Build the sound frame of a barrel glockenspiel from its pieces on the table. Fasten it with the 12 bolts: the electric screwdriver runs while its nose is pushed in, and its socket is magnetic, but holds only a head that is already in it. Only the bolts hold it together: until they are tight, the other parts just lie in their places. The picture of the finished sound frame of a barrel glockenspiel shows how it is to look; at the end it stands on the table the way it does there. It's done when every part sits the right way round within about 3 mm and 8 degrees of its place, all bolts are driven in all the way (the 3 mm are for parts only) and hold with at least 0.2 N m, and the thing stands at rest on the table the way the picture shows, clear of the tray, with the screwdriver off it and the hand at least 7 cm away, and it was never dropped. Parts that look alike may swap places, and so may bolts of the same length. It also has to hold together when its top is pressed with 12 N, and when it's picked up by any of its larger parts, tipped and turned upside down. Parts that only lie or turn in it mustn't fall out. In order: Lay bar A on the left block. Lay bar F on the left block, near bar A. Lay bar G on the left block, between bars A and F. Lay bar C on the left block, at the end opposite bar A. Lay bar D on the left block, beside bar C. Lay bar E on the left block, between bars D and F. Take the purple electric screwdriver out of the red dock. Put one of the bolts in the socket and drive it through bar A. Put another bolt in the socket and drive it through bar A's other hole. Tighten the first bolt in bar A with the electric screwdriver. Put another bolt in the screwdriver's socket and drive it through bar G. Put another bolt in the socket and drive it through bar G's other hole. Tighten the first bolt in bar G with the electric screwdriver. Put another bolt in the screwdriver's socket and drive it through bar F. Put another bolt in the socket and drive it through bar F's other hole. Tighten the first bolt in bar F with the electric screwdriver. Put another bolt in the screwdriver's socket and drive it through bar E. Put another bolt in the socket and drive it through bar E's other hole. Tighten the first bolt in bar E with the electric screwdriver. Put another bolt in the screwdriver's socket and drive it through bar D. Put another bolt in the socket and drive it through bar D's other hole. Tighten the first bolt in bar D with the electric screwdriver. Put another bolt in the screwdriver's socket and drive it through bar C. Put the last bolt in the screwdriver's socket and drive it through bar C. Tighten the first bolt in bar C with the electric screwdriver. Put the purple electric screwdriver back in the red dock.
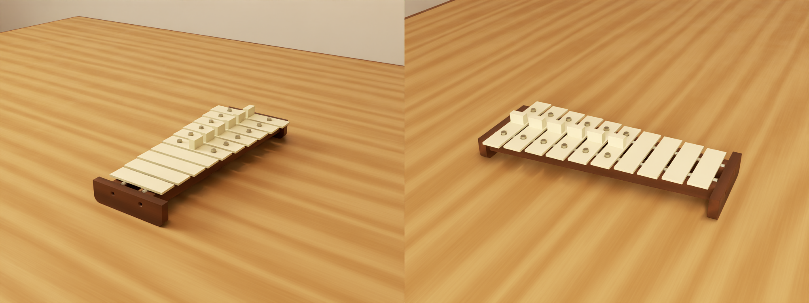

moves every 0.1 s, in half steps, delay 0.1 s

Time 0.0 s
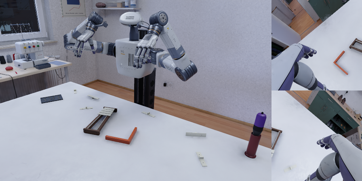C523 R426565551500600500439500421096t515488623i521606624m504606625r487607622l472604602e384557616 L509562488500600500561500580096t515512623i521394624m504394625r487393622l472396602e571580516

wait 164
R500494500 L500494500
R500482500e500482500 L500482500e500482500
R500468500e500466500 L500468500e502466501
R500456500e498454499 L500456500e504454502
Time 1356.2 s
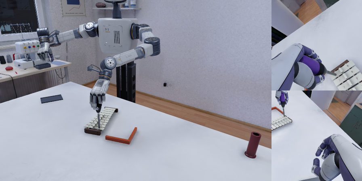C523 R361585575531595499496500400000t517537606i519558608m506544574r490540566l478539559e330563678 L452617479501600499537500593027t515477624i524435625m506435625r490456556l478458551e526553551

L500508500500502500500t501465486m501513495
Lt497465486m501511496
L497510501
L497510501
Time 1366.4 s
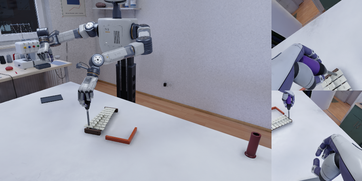C523 R361585575531595499496500400000t517537606i519558608m506544574r490540566l478539559e330563678 L437615483502600500538499593027t515477624i524435625m507435625r490456556l478458551e514552550

L500502500
L500500500
hold
hold
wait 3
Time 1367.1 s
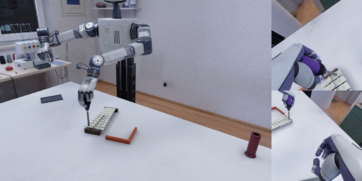C523 R361585575531595499496500400000t517537606i519558608m506544574r490540566l478539559e330563678 L436616483502600500538499593027t515477624i524435625m507435625r490456556l478458551e514552550

hold
hold
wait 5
L500498500500506500500
L500498500500516500500
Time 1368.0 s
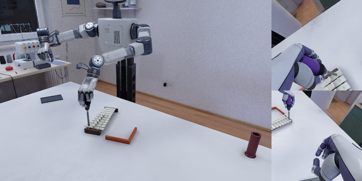C523 R361585575531595499496500400000t517537606i519558608m506544574r490540566l478539559e330563678 L436616483502600500538499592027t515477624i524435625m507435625r490456556l478458551e514552550

L500500500499524502500
L499500502499530502500
L499500502500534500500
L498500499500536500500
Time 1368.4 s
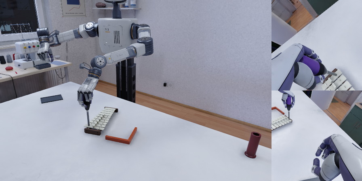C523 R362585575531595499496500400000t517537606i519558608m506544574r490540566l478539559e330563678 L436616483502600500555499584027t515477624i524435625m507435625r490456556l478458551e516553550

L498500499500536500500
L500500500499536502500
L500500500499538502500
L500500500500538500500
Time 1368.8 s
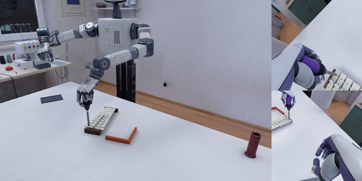C523 R361585575531595499496500400000t517537606i519558608m506544574r490540566l478539559e330563678 L436616483502600499575499566027t515478624i524435625m507435625r490456556l478458551e516556551

L498500499500538500500
L500500500500536500500
L500500500500538500500
L500500500500538500500
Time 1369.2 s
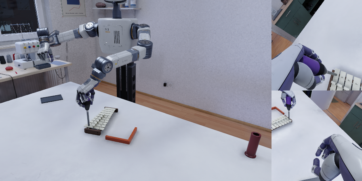C523 R361585575531595499496500400000t517537606i519558608m506544574r490540566l478539559e330563678 L436616483502600499590499543027t515477624i524435625m507435625r490456556l478458551e512558551

L500500500500536500500
L500498500499532502500
L499498502499530502500
L499498502500526500500
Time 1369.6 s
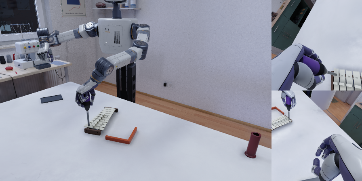C523 R361585575531595499496500400000t517537606i519558608m506544574r490540566l478539559e330563678 L436616483500600499598500518027t515478624i524435625m507435625r490456556l478458551e503559552

L499498502500518500500
L499498502500512500500
hold
hold
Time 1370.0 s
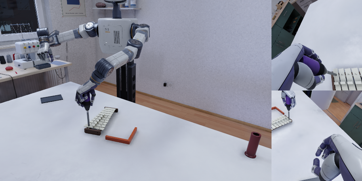C523 R361585575531595499496500400000t517537606i519558608m506544574r490540566l478539559e330563678 L436616483500600499600500506027t515478624i524435625m507435625r490456556l478458551e496557553

hold
hold
hold
hold
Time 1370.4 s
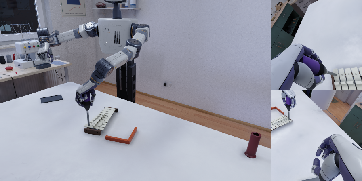C523 R361585575531595499496500400000t517537606i519558608m506544574r490540566l478539559e330563678 L436616483500600499600500506027t515477624i524435625m507435625r490456556l478458551e496557553

hold
hold
hold
hold
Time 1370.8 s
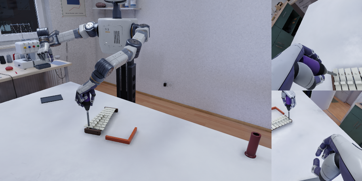C523 R361585575531595499496500400000t517537606i519558608m506544574r490540566l478539559e330563678 L436616483501600499600500506027t515477624i524435625m507435625r490456556l478458551e496557553

hold
hold
L499498502
hold
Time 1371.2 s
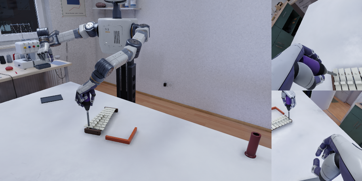C523 R361585575531595499496500400000t517537606i519558608m506544574r490540566l478539559e330563678 L436616483500600499600500506027t515477624i524435625m507435625r490456556l478458551e497557553

hold
hold
hold
hold
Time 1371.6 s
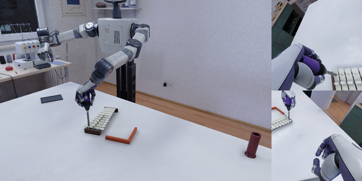C523 R361585575531595499496500400000t517537606i519558608m506544574r490540566l478539559e330563678 L436616483501600499600499506027t515478624i524435625m507435625r490456556l478458551e497557553

hold
hold
hold
hold
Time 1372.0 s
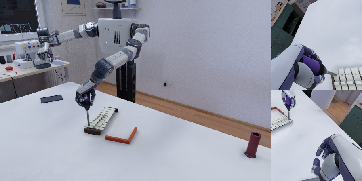C523 R361585575531595499496500400000t517537606i519558608m506544574r490540566l478539559e330563678 L436616483501600499600499506027t515477624i524435625m507435625r490456556l478458551e497557553

L500500500
L503502499
L503504499
L503508499
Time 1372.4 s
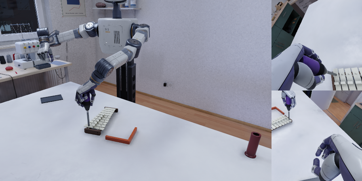C523 R361585575531595499496500400000t517537606i519558608m506544574r490540566l478539559e330563678 L436616483500600499600500506027t515477624i524435625m507435625r490456556l478458551e496557553

L503510499
L503510499e496502500
Li498515495
R501500498 L501508498
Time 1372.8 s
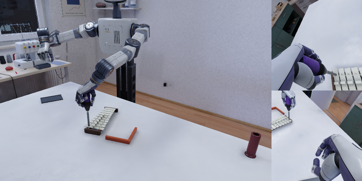C523 R361585575531595499496500400000t517537606i519558608m506544574r490540566l478539559e330563678 L436617483500600499600500506027t515477624i524435625m507435625r490456556l478458551e495557553

hold
L502510501
hold
hold
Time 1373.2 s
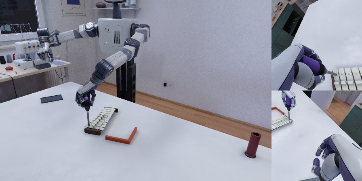C523 R362585575531595499496500400000t517537606i519558608m506544574r490540566l478539559e330563678 L436617483500600499600500506027t515478624i524435625m507436625r490456556l478458551e495557554

Lm499513495
hold
hold
hold
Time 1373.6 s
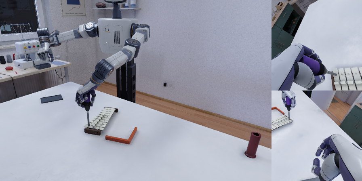C523 R362585575531595499496500400000t517537606i519558608m506544574r490540566l478539559e330563678 L436617483500600499600500506027t516478624i524435625m506436625r490456556l478458551e495557554

hold
L502510501
hold
hold
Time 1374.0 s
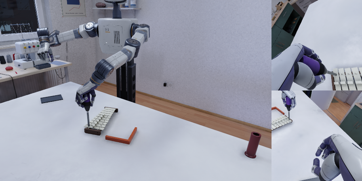C523 R362585575531595499496500400000t517537606i519558608m506544574r490540566l478539559e330563678 L436617483500600499600500506027t516478624i524435625m506436625r490457556l478458551e495557554

hold
L502510501t497464486m500511495
hold
L502508501500502500500
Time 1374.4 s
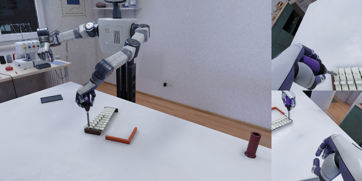C523 R362585575531595499496500400000t517537606i519558608m506544574r490540566l478539559e330563678 L436617483500600499600500506027t517478624i524435625m506436625r490456556l478458551e494557554

Lt499465486
hold
hold
L503510499
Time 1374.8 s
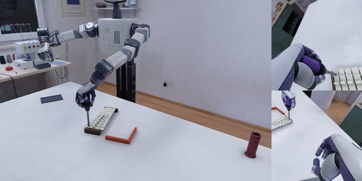C523 R362585575531595499496500400000t517537606i519558608m506544574r490540566l478539559e330563678 L436617483500600499600500505027t515478624i524435625m506436625r490456556l478458551e494557554

hold
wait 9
Lt499465486
L501506498501498498500
L501504498501494498500
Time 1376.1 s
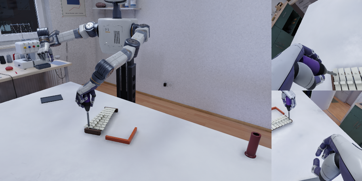C523 R362585575531595499496500400000t517537606i519558608m506544574r490540566l478539559e330563678 L436617483500600499600500506027t515478624i524435625m506436625r490456556l478458551e494557554

L501500498498492499500
L503500497498490499500
L505500498500498500500
L503498497500512500500
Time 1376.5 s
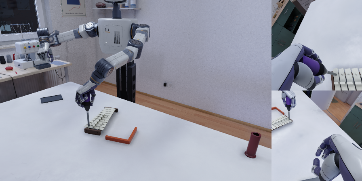C523 R362585575531595499496500400000t517537606i519558608m506544574r490540566l478539559e330563678 L436617483501600499599499511027t514477624i524435625m506435625r490456556l478458551e499558553

L501498498500510500500m500513495
L498498499498492499500
L503496499498492499500
L503496497497506501500
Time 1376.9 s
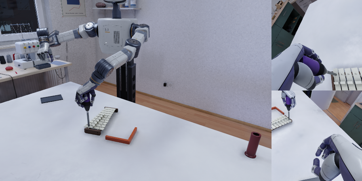C523 R361586575532595499496500400000t517537606i519558608m506544574r490540566l478539559e330563678 L436617483501600499599499510027t514477624i524435625m506435625r490456556l478458551e499558553

L499496497498514499500t501465487
L496494498499506497500
L497494501498492499500
L502494501498486499500
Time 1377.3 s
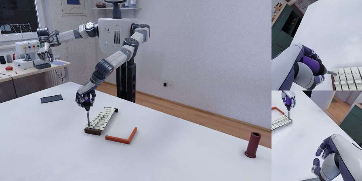C523 R361586575532595499496500400000t517537606i519558608m506544574r490540566l478539559e330563678 L436617483501600499600499506027t514478624i524435625m506435625r490456556l478458551e497557553

L504492500499500502500
L500492500499514502500
L493492501500506500500
L492492503498490499500
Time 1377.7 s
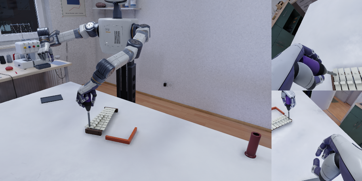C523 R362585575531595499496500400000t517537606i519558608m506544574r490540566l478539559e330563678 L437616482500600499600500505027t514478624i524435625m506435626r490456556l478458551e495556553

L502494501498494499500
L508498501500506500500
hold
hold
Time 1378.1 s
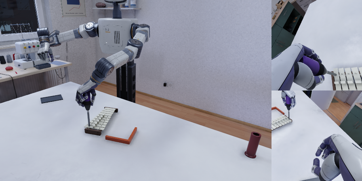C523 R362585575531595499496500400000t517537606i519558608m506544574r490540566l478539559e330563678 L437615482501600498600499506027t514478624i524435625m506435626r490456556l478458551e497557553

hold
Lt502465486
L502498501
hold
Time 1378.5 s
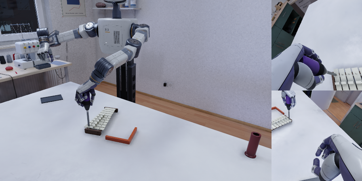C523 R362585575531595499496500400000t517537606i519558608m506544574r490540566l478539559e330563678 L437615483501600498600499506027t514478624i524435625m506435626r490456556l478458551e496557553

hold
L500492500500496500500
L502488501500488500500t503465487
L507486499500480500500e558502488
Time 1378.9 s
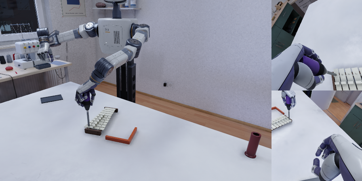C523 R361586575531595499496500400000t517537606i519558608m506544574r490540566l478539559e330563678 L436615482501600499600499508027t514477624i524435625m506435626r490456556l478458551e500557552

L510484498499476502500
L512484497499470502500
L515486496500466500500
L519488495502464501500
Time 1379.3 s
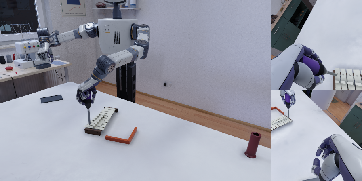C523 R362585575531595499496500400000t517537606i519558608m506544574r490540566l478539559e330564677 L439612482501600499596499528027t514477624i524435625m506435626r490456556l478458551e513557551

L520488494501464503500e545484496
L520492494499464502500
L518492493500466500500
L520494494500466500500
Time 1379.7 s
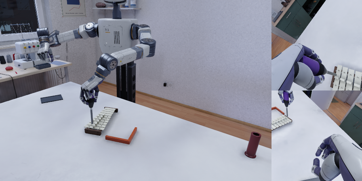C523 R362585575531595499496500400000t517537606i519558608m506544574r490540566l478539559e330564677 L443611481501600499585500552027t514477624i524435625m506435626r490456556l478458551e521554550

L520496494498464499500
L521498496500464500500
L521496496500464500500
L519498495500464500500
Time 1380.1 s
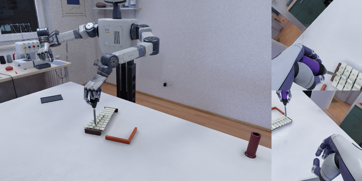C523 R362585575531595499496500400000t517537606i519558608m506544574r490540566l478539559e330564677 L447611479501600499569500572027t514477624i524435625m506435626r490456556l478458551e526551550

L518500495500466500500e507484499
L512500497500470500500
L510500498500472500500
L505502498500478500500
